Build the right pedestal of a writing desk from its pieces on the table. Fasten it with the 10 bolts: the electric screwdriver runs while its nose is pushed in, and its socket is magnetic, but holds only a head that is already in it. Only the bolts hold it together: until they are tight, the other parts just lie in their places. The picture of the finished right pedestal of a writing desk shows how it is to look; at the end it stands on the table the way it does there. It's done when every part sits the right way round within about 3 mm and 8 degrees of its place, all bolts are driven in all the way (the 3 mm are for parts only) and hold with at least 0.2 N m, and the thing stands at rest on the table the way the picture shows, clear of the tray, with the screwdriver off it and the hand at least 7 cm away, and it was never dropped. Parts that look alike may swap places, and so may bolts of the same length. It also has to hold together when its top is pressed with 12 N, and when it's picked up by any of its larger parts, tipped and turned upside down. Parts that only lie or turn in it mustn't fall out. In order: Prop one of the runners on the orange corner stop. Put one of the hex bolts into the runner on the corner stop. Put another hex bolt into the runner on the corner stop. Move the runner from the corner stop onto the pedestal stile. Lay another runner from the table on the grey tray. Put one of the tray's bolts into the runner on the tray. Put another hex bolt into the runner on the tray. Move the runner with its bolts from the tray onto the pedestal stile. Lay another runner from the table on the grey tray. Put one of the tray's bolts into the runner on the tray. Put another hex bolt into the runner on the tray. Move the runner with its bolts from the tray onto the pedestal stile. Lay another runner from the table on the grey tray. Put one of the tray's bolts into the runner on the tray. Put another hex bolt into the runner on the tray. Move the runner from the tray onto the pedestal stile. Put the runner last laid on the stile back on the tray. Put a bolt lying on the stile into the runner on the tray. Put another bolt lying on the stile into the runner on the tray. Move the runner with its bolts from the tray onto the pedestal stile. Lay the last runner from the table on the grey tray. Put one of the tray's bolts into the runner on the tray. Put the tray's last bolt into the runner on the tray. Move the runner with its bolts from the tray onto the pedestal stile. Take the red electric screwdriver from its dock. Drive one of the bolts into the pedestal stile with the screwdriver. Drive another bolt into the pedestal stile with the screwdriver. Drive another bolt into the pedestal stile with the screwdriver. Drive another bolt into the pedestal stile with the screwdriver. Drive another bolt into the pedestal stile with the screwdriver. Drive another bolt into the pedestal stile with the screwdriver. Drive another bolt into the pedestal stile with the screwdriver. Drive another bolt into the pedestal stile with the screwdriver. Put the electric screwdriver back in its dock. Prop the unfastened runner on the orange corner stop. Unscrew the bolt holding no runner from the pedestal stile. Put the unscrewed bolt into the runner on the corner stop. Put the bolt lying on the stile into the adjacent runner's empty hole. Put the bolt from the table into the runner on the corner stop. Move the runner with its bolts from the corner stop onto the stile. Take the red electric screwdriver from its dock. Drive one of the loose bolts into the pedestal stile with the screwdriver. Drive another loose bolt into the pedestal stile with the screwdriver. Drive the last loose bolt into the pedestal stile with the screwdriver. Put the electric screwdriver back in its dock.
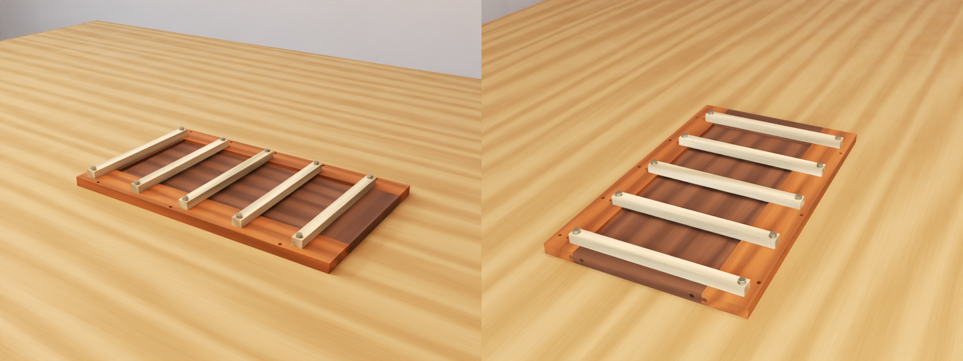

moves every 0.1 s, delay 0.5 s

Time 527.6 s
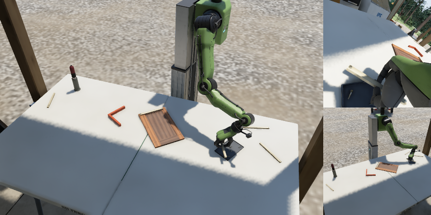C540 R585788506496600499400496501001t518535606i519557608m506545564r490542557e567723562

hold
hold
hold
hold
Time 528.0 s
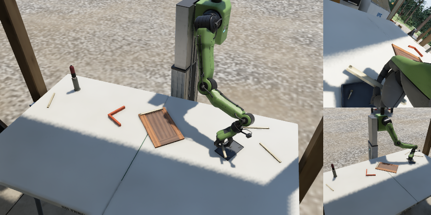C540 R585788506496600499400496501001t518535606i519557608m506545564r490542557e567723562

hold
hold
hold
hold
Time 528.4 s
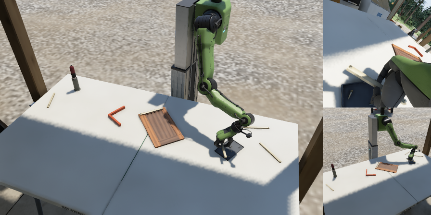C540 R585788506496600499400496501001t518535606i519557608m506545564r490542557e567723562

hold
hold
hold
hold
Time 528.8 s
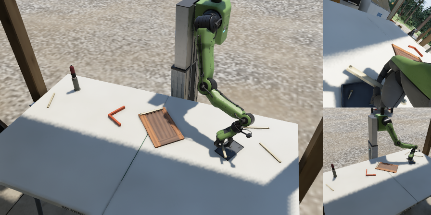C540 R585788506496600499400496501001t518535606i519557608m506545564r490542557e567723562

hold
R500499500500500500500
R499496497499500500500
R498492494498500500500
